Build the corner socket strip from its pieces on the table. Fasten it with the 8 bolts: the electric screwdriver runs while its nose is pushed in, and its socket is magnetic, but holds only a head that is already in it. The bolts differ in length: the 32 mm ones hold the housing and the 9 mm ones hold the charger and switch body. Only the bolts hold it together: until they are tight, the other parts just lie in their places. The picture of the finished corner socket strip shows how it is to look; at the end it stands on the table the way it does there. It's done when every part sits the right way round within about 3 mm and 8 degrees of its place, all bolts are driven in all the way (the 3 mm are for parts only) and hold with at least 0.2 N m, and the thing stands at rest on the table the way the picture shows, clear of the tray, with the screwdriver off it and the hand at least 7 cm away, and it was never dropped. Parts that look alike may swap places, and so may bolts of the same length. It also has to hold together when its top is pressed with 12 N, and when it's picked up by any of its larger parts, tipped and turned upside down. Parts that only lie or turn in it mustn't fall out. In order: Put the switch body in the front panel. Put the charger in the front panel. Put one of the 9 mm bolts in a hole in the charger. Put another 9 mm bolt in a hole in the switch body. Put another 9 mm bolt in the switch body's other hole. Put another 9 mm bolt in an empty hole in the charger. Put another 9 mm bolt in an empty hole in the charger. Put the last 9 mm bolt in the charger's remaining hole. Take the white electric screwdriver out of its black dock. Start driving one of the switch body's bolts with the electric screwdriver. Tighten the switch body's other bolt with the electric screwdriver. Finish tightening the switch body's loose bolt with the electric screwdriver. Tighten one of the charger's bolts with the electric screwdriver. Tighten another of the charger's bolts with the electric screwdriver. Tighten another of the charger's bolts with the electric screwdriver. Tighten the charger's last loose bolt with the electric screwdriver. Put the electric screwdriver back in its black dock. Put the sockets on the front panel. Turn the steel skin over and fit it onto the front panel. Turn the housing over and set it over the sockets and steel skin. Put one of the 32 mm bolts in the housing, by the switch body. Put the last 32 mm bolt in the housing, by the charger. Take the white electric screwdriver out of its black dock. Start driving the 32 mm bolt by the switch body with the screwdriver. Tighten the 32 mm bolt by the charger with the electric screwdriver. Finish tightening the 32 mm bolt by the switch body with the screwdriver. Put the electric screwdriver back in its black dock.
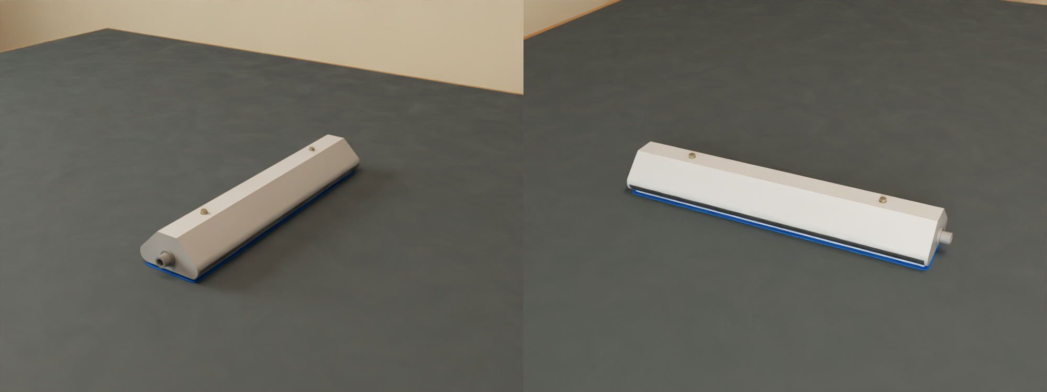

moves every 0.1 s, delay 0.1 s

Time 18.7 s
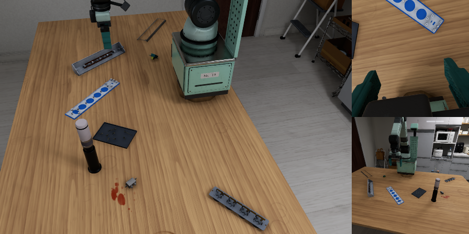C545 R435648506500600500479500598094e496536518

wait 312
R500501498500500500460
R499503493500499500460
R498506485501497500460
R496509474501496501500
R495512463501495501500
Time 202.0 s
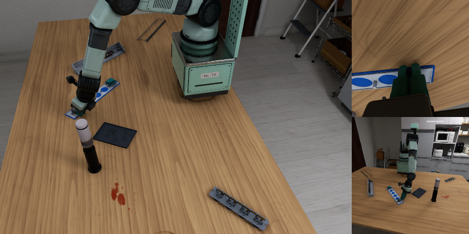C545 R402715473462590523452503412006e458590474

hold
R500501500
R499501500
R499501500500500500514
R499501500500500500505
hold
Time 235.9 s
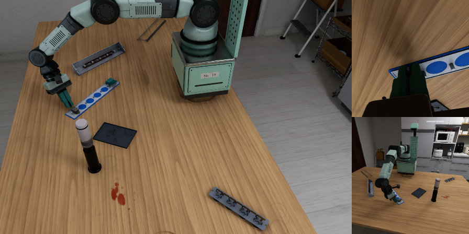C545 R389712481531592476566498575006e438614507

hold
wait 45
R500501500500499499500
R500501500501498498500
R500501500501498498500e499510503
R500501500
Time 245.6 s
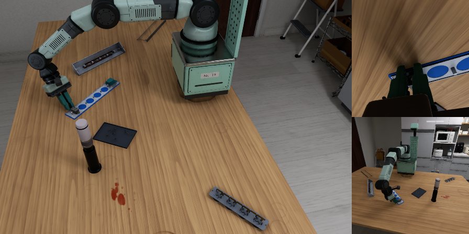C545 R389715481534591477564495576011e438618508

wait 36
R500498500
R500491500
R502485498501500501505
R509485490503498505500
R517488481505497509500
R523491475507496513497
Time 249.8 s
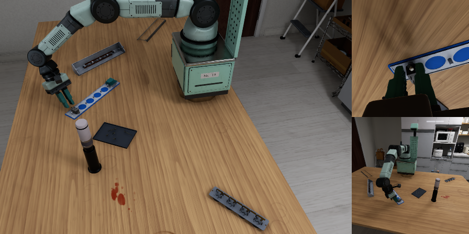C545 R391710479531593479564496577016e439610506

R526492472508495515500
R527493470509495515500
R527493471509496516500
R526494474508496515500
R527495474508495515500
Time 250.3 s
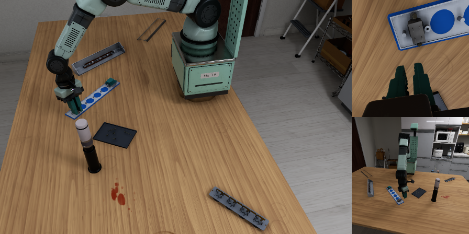C545 R404706465506600495558501581013e452587487

R527497477509495515500
R528497478509495515500
R529497479508496516500
R529498479508496516500
R530499480509495515500
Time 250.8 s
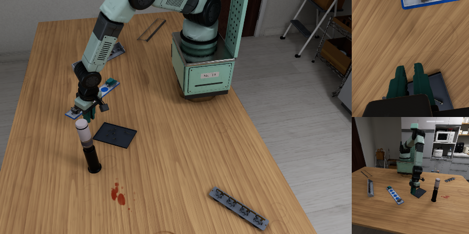C545 R419704452478597509550503586013e476580461

R531499481509495515500
R530499483509496515500
R530500482508496515500
R526501485507496514500
R522501487506496512500
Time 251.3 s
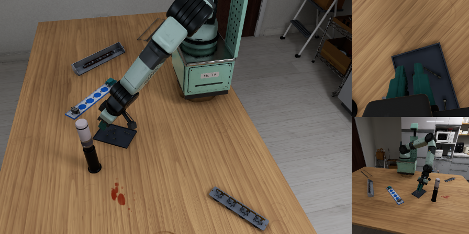C545 R435703442451585521542502591013e514591439

R517501491505497509500
R510500495503499505500
R506501497
R502500499501500501500
hold
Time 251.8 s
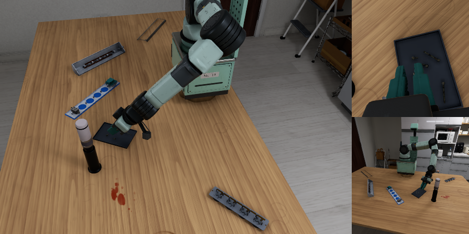C545 R442703437439576524538501592013e534601435

hold
hold
hold
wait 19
R499502500501500501500
R499505501501499504500
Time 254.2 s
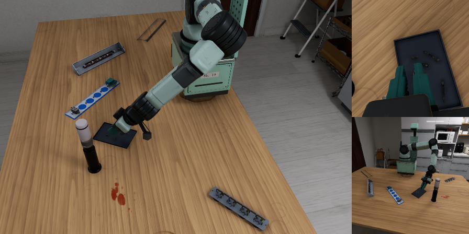C545 R442703437439575525538500592013e535602435

R498508501502499507500
R498510502504499509500
R497511502504499509500
R498511502504498509500
R499511501503499507500
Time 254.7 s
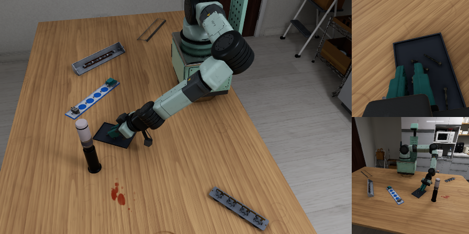C545 R441708438429565528536500593013e543616434

R499511501502499504500
R499507501
hold
hold
hold
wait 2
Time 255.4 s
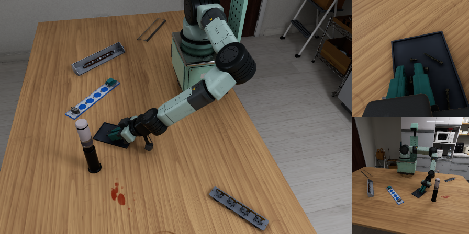C545 R441712439426560528535500594013e547626435

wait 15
R501502500
R502505498
R502505498
R501503499
hold
hold
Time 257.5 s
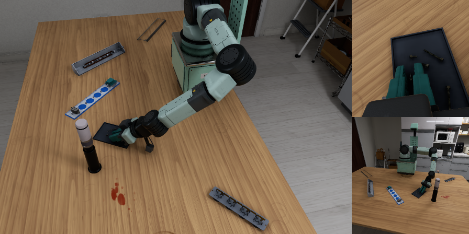C545 R441714438425560528535500594013e548628435

R500501500500500500487
hold
hold
hold
hold
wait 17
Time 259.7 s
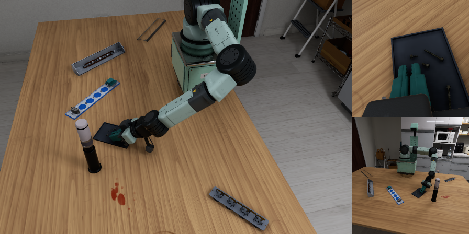C545 R441714438425560528535500594006e548628435

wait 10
R500498500
R500490500499501500500
R498484504498503499500
R494486514494506498500
R490489523491509497500
R487492530489512496500
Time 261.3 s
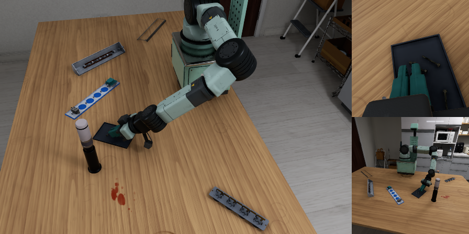C545 R440709441427562529539503592006e546621435

R486494531488513495500
R486494532487514495500
R487495530487513495500
R489496530487513495500
R490497530487513495500
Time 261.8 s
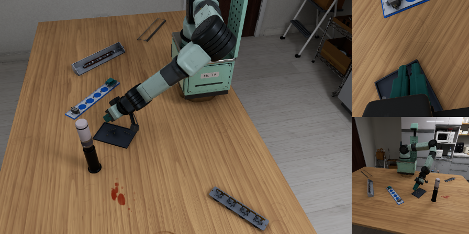C545 R434705457440574529560518578006e525603435

R491496529487514495500
R491496530487514495500
R492496532487513494500
R493497534487513494500
R495498533487513495500
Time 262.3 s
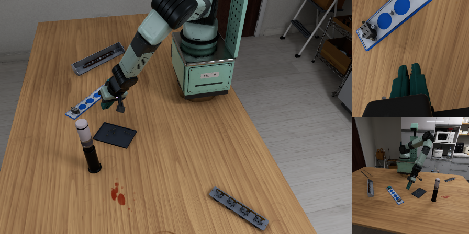C545 R429703473454586523579528554006e497583447

R497499532487514495500
R498499530487513495500
R499499530487513495500
R500498531487514495500
R501497530488513495500
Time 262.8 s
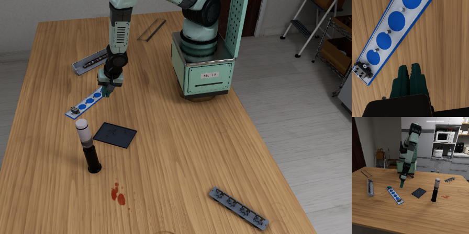C545 R428703491466593511592530525006e470570476

R501497531487513495500
R502499529487513495500
R503501529487514495500
R504502528487514495500
R503502528487513495500
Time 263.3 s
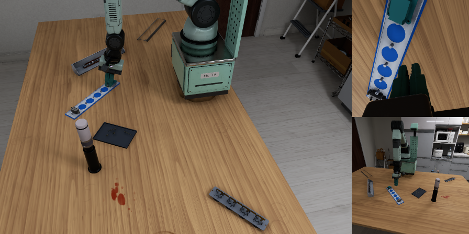C545 R429702506475597496597525495006e457565513

R503502528487513495500
R503502527487514495500
R504502526486514495500
R506503527487513495500
R507504526488512496500
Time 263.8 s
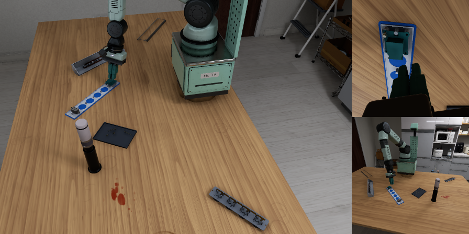C545 R431703520481596478594511466006e458569551

R506507523489511496500
R504511517491509497500
R502515509
R501515503
R500509501
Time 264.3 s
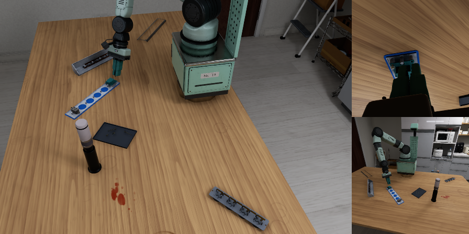C545 R433707530481592465587499450006e465579577

hold
hold
hold
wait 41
R500502499499499500500
R501505498499498500500
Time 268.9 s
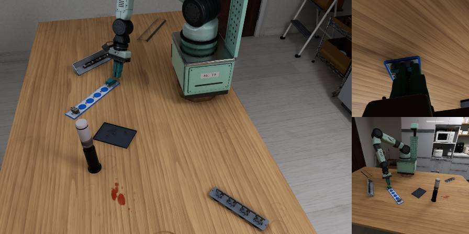C545 R433710531481592465587499450006e464581577

R501506498499498500500
R501504499
hold
hold
hold
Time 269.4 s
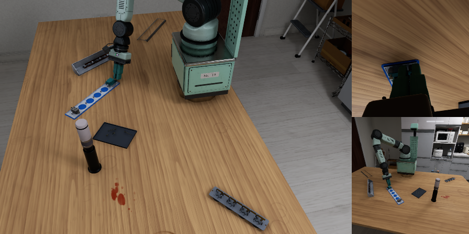C545 R434712530482591464588498452006e464584578

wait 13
R500500499501502501500
R500500499503505501500
R501500500503505501500
R500500501502502500500
R500500500
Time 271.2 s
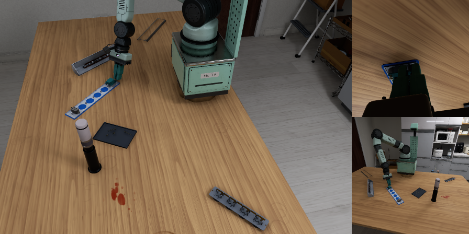C545 R434712530479592468585501447006e463582576

hold
hold
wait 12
R500500500500500499500
R500500500500499498500
R499500500500498498500
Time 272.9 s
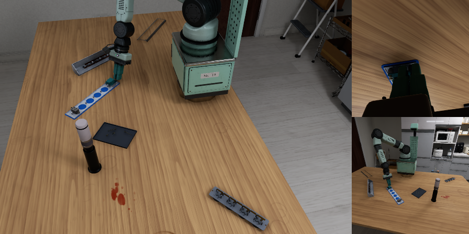C545 R434712530480593468585500448006e462582575

hold
hold
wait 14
R500502500
R500504500
R500504500
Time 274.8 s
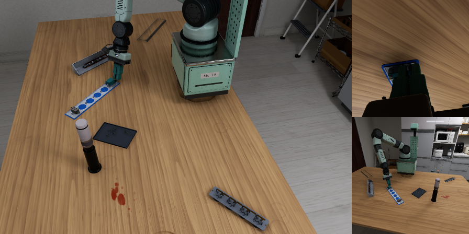C545 R434712530482593468586499449006e462582574

R500503500
R500504500
hold
hold
hold
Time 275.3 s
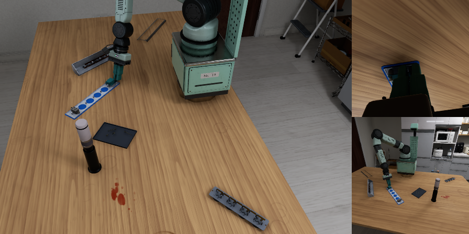C545 R434713530482593467586499449006e462583575

hold
hold
hold
hold
hold
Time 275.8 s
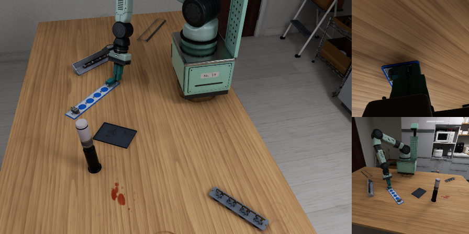C545 R434713530482593467586499449006e462583575

hold
hold
hold
hold
hold
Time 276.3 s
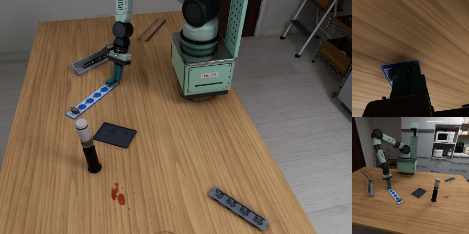C545 R434713530482593467586499449006e462583575

hold
R500502500
R500499500
R500497500
R500497500
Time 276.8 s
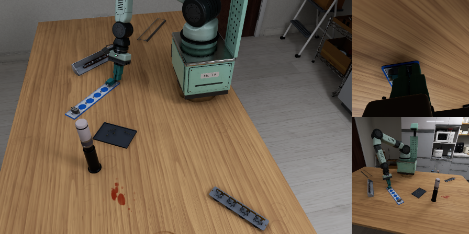C545 R434712530482593467586499449006e462582574

hold
hold
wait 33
R500501500
hold
hold
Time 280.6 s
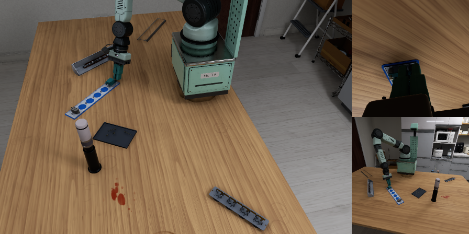C545 R434712530482593468586499449006e462582574

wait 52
R500501500
R500503500
R500504501
R500503501
hold
hold
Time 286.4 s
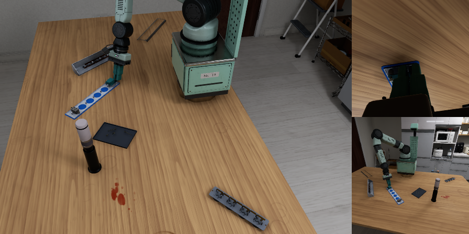C545 R434713530482593467586499449006e462583575

hold
hold
hold
hold
hold
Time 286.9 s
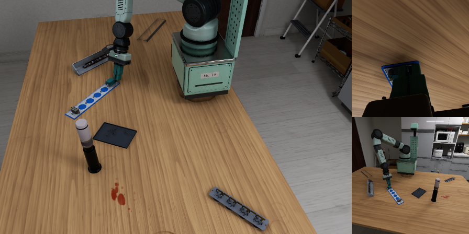C545 R434713530482593467586499449006e462583575

hold
hold
hold
hold
hold
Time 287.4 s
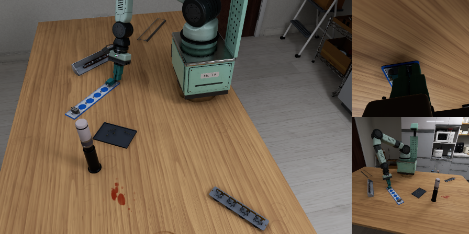C545 R434713530482593467586499449006e462583575

hold
hold
hold
hold
hold
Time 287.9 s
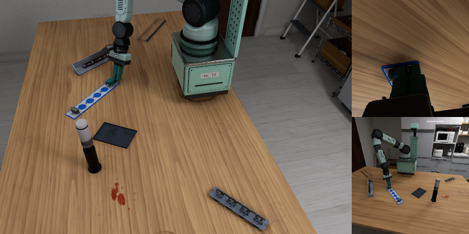C545 R434713530482593467586499449006e462583575

R501502501
hold
R500502501
hold
hold
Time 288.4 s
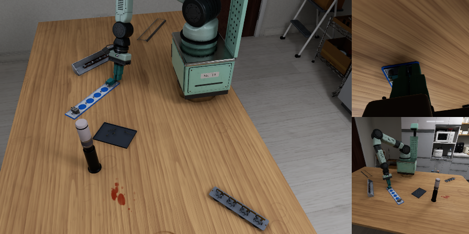C545 R434713530482593467586499449006e462583575

R499502500
hold
R500502500
R501500499
R502499500
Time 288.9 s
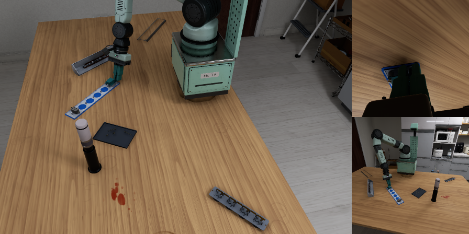C545 R434713530482593468586499449006e461583574

hold
R500500501
hold
R499501501
R498501500
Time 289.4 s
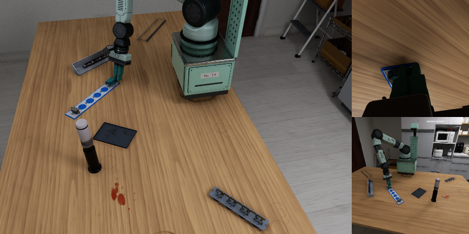C545 R434713530482593467586499449006e461583574

hold
R499500499
R500499498
R501499498
R501499500
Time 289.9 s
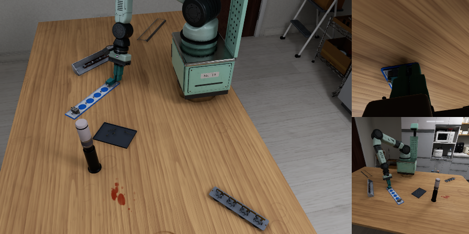C545 R434713530482593468586499449006e461583574

R500499501
R499500501
hold
hold
hold
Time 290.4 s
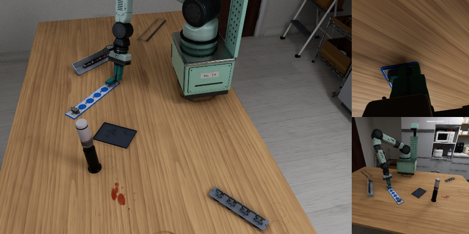C545 R434713530482593467586499449006e461583574

hold
hold
hold
R500501501
hold
